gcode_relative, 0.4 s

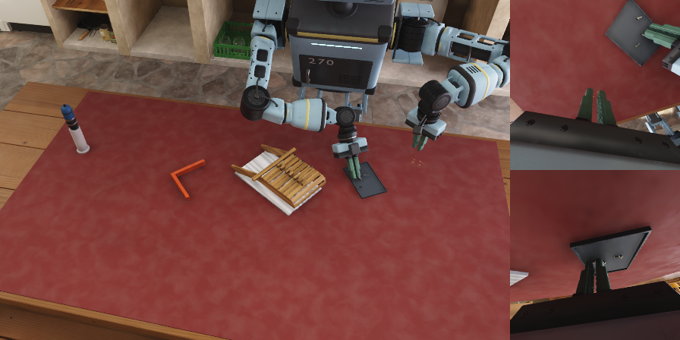R 439 125 19, 54 33 -77, -52 85 0, 6. L 393 309 152, -1 -1 -100, -60 -80 1, 10. Base. Camera 1567 51 1241, -65 -17 -74, -21 98 -3

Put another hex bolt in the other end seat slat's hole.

T1 G91 G1 X0.7 Y0.8 Z9.0 A0.0 B0.0 C0.0 S0.0
T2 G91 G1 X3.6 Y5.4 Z0.1 A0.4 B0.2 C2.5 S10.0
